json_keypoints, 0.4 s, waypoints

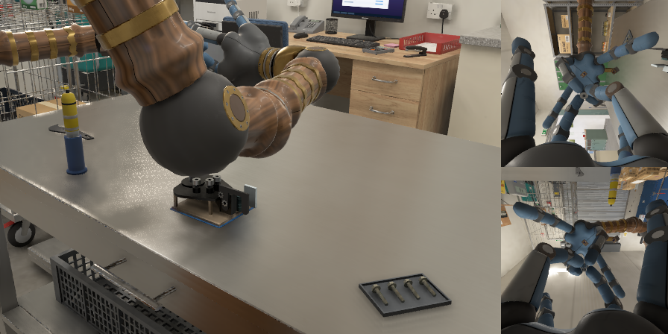R 608 5 299, 0 100 0, -71 0 70, 13, tips 0 -16 163, 134 0 167, 0 16 163, -133 0 168. L 610 8 299, 2 -100 0, -71 -1 -71, 11, tips 0 16 179, 126 0 173, 0 -15 179, -130 0 169. Base. Camera -151 -767 488, 71 59 -37, 64 -77 1
{"right": {"points": [608.6, -115.4, 300.0, 619.8, 4.6, 288.0, 596.6, 4.6, 310.9], "thumb": [0.0, -15.8, 162.6], "index": [133.8, 0.0, 167.1], "middle": [0.3, 16.5, 162.6], "ring": [-133.4, 0.0, 167.9]}, "left": {"points": [607.5, 127.8, 299.8, 599.0, 7.6, 288.4, 621.1, 8.0, 310.6], "thumb": [0.0, 15.7, 178.8], "index": [126.2, 0.2, 172.8], "middle": [0.1, -15.3, 178.6], "ring": [-130.2, -0.1, 168.6]}, "base": [0.0, 0.0, 0.000]}

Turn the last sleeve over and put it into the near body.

{"right": {"points": [608.6, -115.6, 300.0, 619.4, 4.4, 288.4, 597.1, 4.4, 310.4], "index": [134.5, -0.1, 166.8], "ring": [-134.4, 0.0, 167.4]}, "left": {"points": [607.4, 127.8, 299.8, 602.9, 7.7, 292.5, 617.0, 8.0, 306.6], "thumb": [0.0, 9.4, 175.5], "index": [129.0, 0.2, 170.3], "middle": [0.1, -6.3, 174.0], "ring": [-119.5, -0.1, 174.7]}, "base": [0.1, 0.1, 0.000]}
